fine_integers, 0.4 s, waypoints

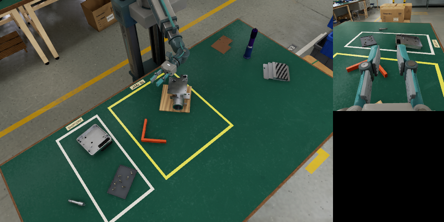R 574 -365 205, 22 -98 -1, -98 -22 0, 28. Base. Camera 1281 -798 1185, -45 31 -84, 62 78 -5
57377,-36496,20499,13762,-11038,13680,2772,0,0,0

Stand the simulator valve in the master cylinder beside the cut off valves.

57399,-36563,20464,13762,-11040,13681,2772,-12,-11906,-17
